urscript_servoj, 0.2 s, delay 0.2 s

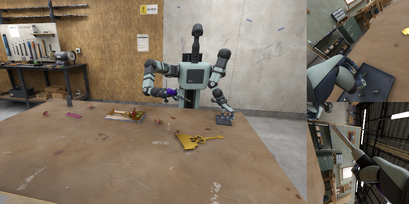R joints 117 33 9 80 -70 0 -92, 641 -168 200, 77 47 -43, -2 69 72, 0, tips 30 54 86, 17 30 59, 4 30 59, -8 26 55. L joints 129 -9 24 113 47 10 75, 520 162 20, 24 -12 -96, -58 -81 -5, 5, tips 14 -27 91, 15 -53 92, 6 -37 62, -8 -34 55. Torso joints 606. Base. Camera 1568 -277 526, -94 -6 -34, -6 100 0
servoj([2.0343, 0.5821, 0.1583, 1.3978, -1.2160, -0.0035, -1.6059]) # right
rq_move(255) # right
set_thumb([0.030, 0.054, 0.086]) # right
set_index([0.017, 0.030, 0.059]) # right
set_middle([0.004, 0.030, 0.059]) # right
set_ring([-0.008, 0.026, 0.055]) # right
servoj([2.2497, -0.1532, 0.4172, 1.9730, 0.8268, 0.1777, 1.3134]) # left
rq_move(239) # left
set_thumb([0.014, -0.027, 0.091]) # left
set_index([0.015, -0.053, 0.092]) # left
set_middle([0.006, -0.037, 0.062]) # left
set_ring([-0.008, -0.034, 0.055]) # left
set_torso([0.606])
set_base([0.000, 0.000, 0.0000])

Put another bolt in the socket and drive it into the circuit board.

servoj([2.0412, 0.5821, 0.1544, 1.4032, -1.2129, -0.0045, -1.6040]) # right
set_thumb([0.029, 0.055, 0.085]) # right
set_index([0.018, 0.038, 0.048]) # right
set_middle([0.005, 0.036, 0.045]) # right
set_ring([-0.009, 0.037, 0.043]) # right
servoj([2.2048, -0.1587, 0.3968, 1.9496, 0.8015, 0.2255, 1.2794]) # left
rq_move(238) # left
